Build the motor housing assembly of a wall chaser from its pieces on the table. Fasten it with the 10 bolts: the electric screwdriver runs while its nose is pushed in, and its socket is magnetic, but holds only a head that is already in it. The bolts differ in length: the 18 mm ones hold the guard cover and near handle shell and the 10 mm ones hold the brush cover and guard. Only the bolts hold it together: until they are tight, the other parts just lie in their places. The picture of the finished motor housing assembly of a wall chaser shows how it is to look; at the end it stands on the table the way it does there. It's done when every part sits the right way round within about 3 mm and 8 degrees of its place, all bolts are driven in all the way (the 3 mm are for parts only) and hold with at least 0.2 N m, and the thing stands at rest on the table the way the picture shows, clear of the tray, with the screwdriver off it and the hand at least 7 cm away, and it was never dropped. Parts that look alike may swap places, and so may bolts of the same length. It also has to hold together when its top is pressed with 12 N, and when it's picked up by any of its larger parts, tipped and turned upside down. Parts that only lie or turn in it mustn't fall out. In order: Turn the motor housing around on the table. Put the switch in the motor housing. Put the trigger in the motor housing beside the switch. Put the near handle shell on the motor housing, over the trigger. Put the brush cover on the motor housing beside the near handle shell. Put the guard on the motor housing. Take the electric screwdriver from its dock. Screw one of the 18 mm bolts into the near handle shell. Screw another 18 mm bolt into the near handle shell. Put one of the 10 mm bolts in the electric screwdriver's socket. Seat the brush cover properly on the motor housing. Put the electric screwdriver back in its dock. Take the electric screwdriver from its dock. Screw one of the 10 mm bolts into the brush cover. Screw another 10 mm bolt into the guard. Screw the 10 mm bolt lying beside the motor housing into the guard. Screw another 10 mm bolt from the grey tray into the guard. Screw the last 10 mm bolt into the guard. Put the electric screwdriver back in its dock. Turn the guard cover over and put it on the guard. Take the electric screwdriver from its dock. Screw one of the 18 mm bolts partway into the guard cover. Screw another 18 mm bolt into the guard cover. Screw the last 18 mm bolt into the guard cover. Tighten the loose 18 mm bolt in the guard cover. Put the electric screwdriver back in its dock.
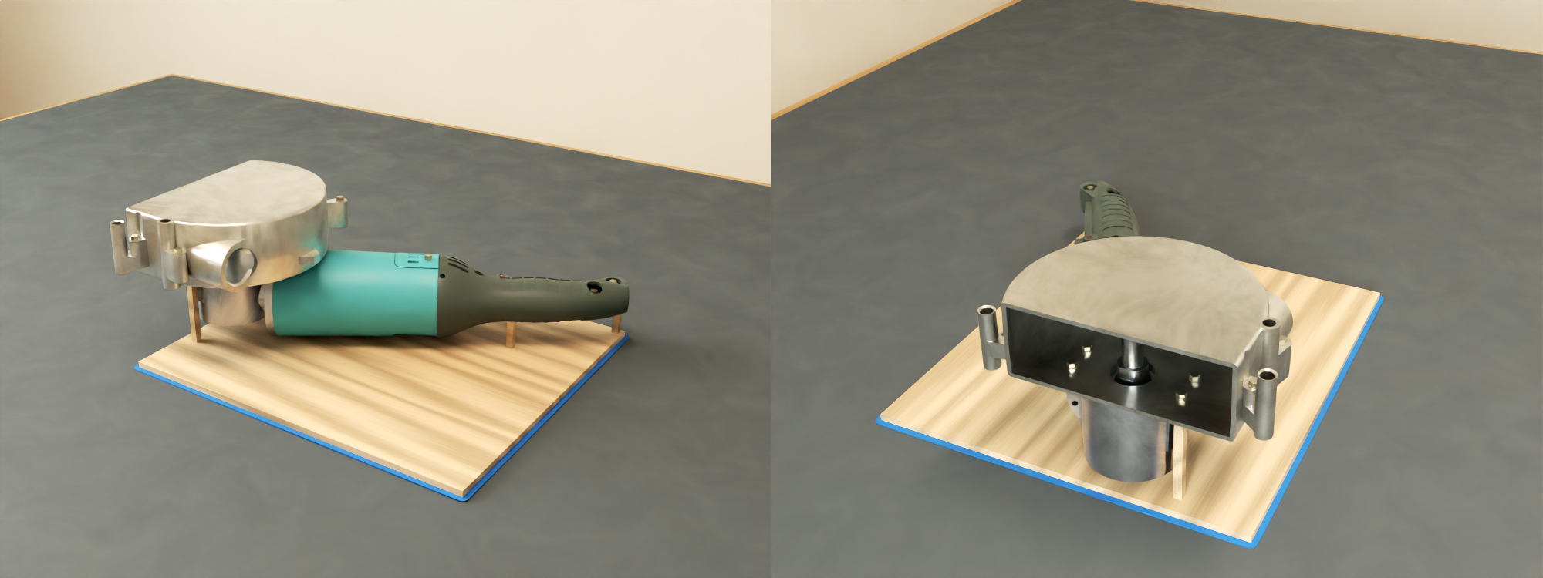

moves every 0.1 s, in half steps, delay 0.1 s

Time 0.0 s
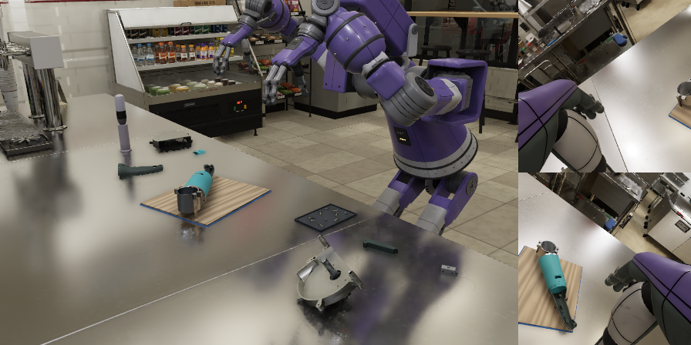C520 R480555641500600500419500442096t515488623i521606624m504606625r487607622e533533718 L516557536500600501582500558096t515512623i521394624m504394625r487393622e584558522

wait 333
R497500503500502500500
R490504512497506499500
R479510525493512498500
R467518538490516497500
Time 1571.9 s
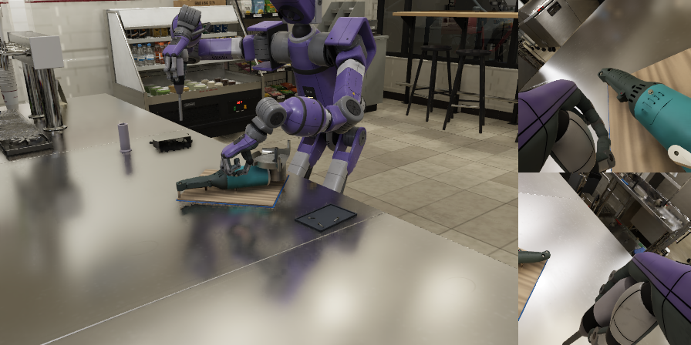C520 R429564666499600499452499412029t515523624i524566625m506567625r490543555e427550754 L481621581500600501600500508000t518460606i519448608m507455563r490457556e565589620

L562432473500496500500
L583466465502494499500
L591490464502494499500
L596498465500494500500
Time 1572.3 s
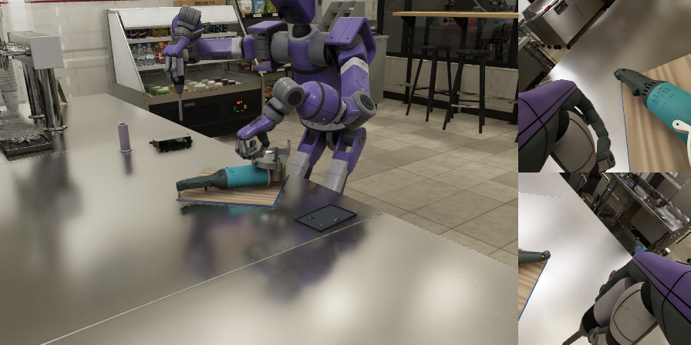C520 R429564666499600499452499412029t515523624i524566625m506567625r490543555e427550754 L495611575500600501599500512000t518460606i519448608m507455563r490457556e573586617

L601498463500494500500
L601498463502494499500
L595498463502494499500
L593500462500494500500
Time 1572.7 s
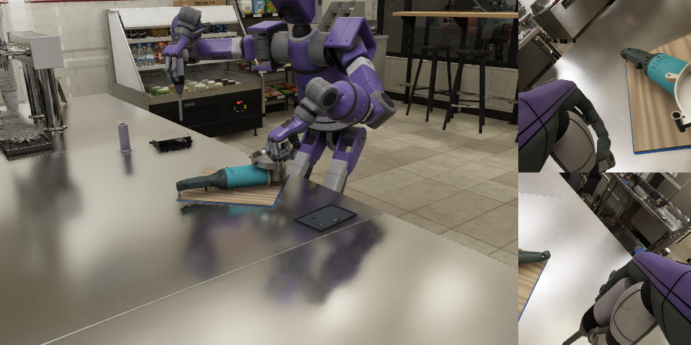C520 R429564666500600499452499412029t515523624i524566625m506567625r490543555e427550754 L516611567499600501599501516000t518460606i519448608m507455563r490457556e589586617

L596502460500494500500
L598504460502494499500t500492496
L601508457501494497500
L587530464499496498500
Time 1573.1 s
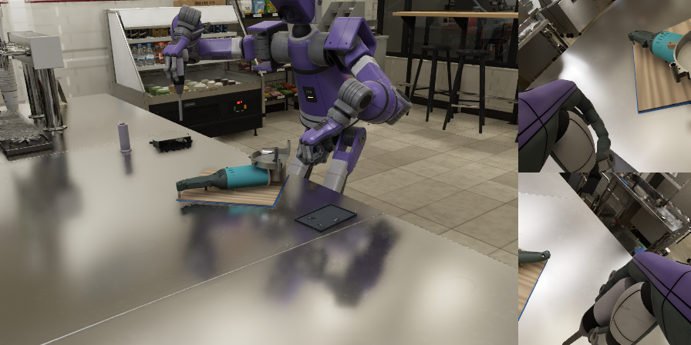C520 R429564666500600499452499412029t515523624i524566625m506567625r490543555e427550754 L537611559499600501598501521000t518460606i519448608m507455563r490457556e601583618

L569556473500496500500
L539580484500496500500
L515596494
L501596497
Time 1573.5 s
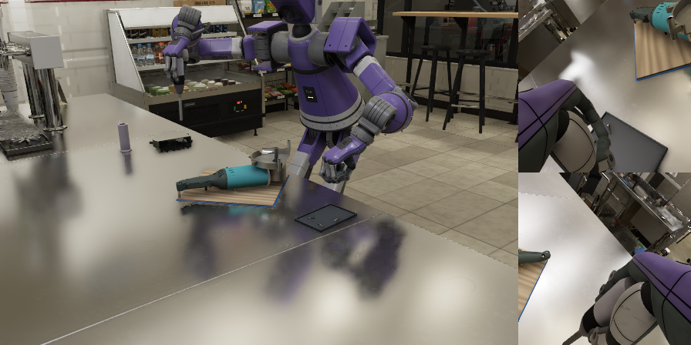C520 R429564666499600499452499412029t515523624i524566625m506567625r490543555e427550754 L550625554499600501597501524000t518460607i519448608m507455563r490457556e606584621

L499584496
L499558498
L501536502
L501516502
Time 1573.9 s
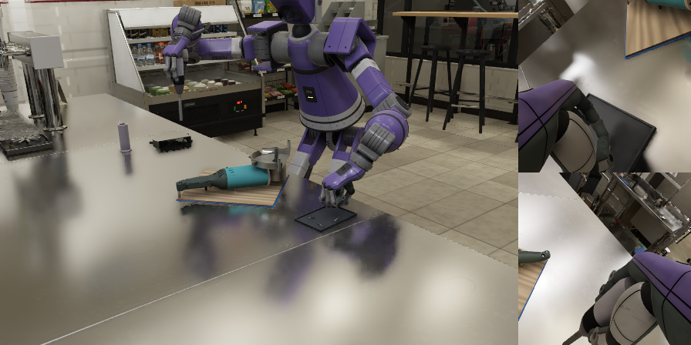C520 R429564666499600499452499412029t515523624i524566625m506567625r490543555e427550754 L550641553499600501597500524000t518460607i519448608m507455563r490457556e602590623

L501508502
L499506503
hold
L500502500
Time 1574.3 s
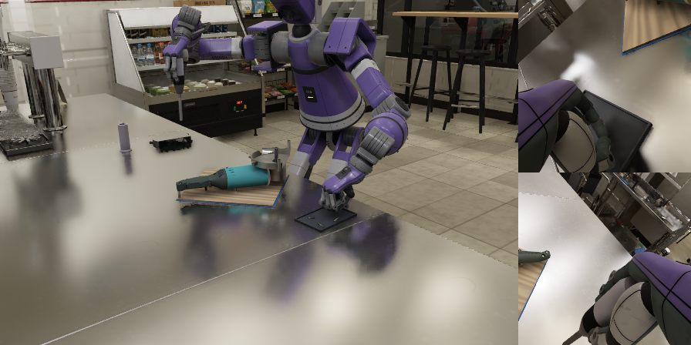C520 R429564666499600499452499412029t515523624i524566625m506567625r490543555e427550754 L550643554500600501597500524000t518460607i519448608m507455563r490457556e602591623

hold
hold
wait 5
L500502500
L500504500
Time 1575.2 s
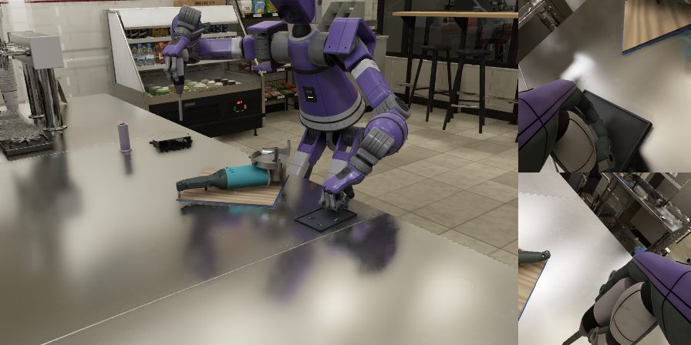C520 R429564666499600499452499412029t515523624i524566625m506567625r490543555e427550754 L550643554500600501597500524000t518460607i519448608m507455563r490457556e602591623

L498504501
hold
L500502500
L502502499
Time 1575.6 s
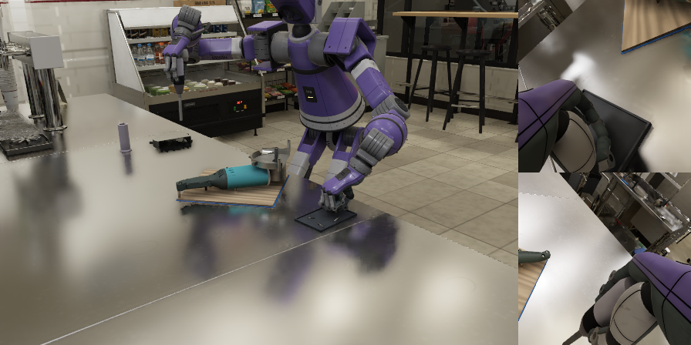C520 R429564666499600499452499412029t515523624i524566625m506567625r490543555e427550754 L550644554500600501597500524000t518460607i519448608m507455563r490457556e602591623

hold
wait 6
Lt500496498i501505497
Lt500501500i500501500
Li500499500
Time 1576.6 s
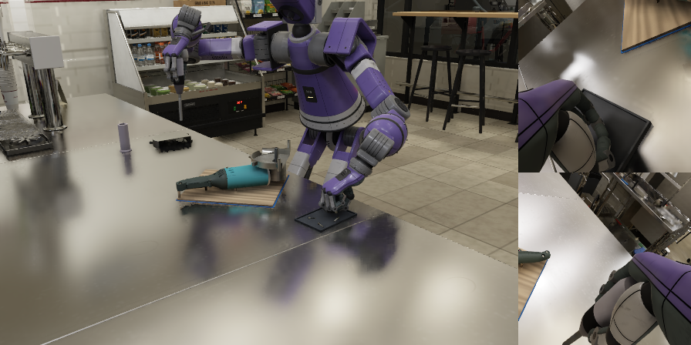C520 R429564666499600499452499412029t515523624i524566625m506567625r490543555e427550754 L550644553500600501597500524000t518460607i519448608m507455563r490457556e602591623

Lt500502500i500498500
Lt500503500i500497500
Lt500507500i499492500m500501505r500502504
Lt500505500m500502507r500502506
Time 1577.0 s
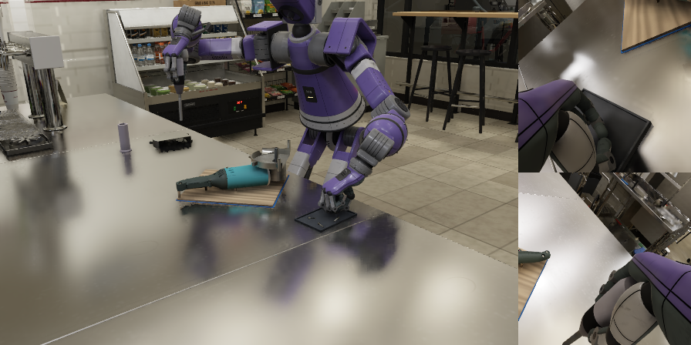C520 R429564666499600499452499412029t515523624i524566625m506567625r490543555e427550754 L550644553500600501597500524000t518463607i519445608m507455563r490457556e602591623

Lm500502507r500502506
Lm500500506r500501505
Lr500500504
Lm500500502
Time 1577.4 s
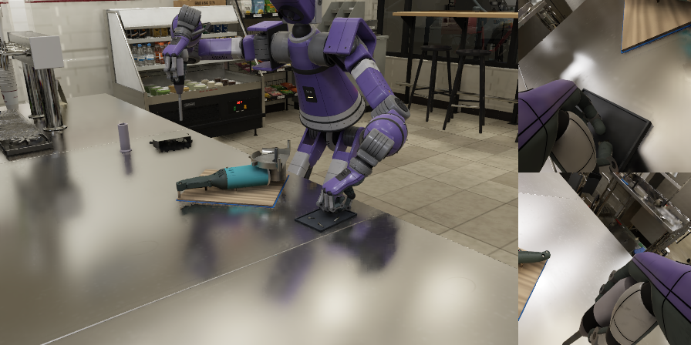C520 R429564666499600499452499412029t515523624i524566625m506567625r490543555e427550754 L550644553500600501597500524004t518467607i518439608m507457572r490460564e602591623

Lm500500501
Lm500500501
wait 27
Ri497484495
hold
hold
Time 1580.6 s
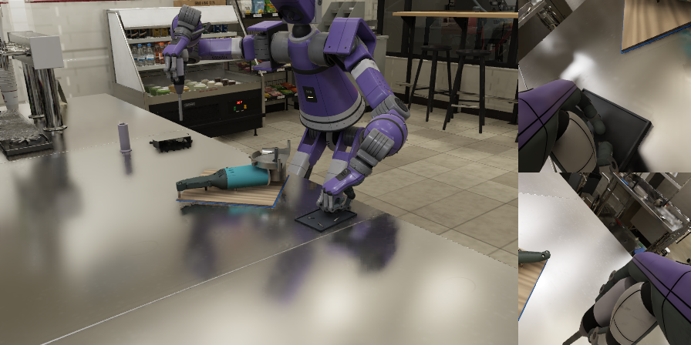C520 R429564666499600499452499412029t515523624i523567625m506567625r490543555e427550754 L550644553500600501597500524005t518467607i518439608m507457574r490459566e602591623

Ri498485495
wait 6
Rt502530490
hold
hold
hold
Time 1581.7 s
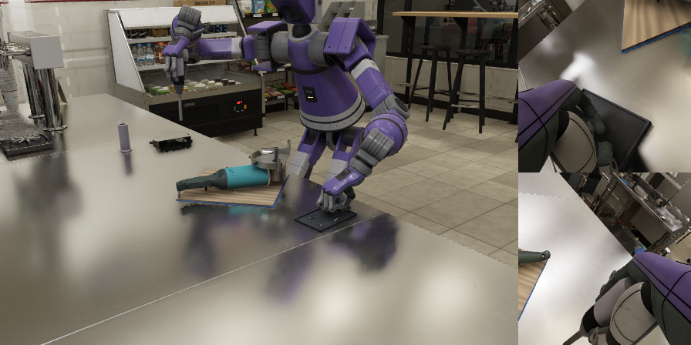C520 R429564666499600499452499412029t515523624i523567625m506567625r490543555e427550754 L550644553500600501597500524005t518467607i518439608m507457574r490459566e602591623

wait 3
L501484502500498500500
L501460502500494500500t500501500i500499500
L503460501499478504500e535492508
L503478501501456508500
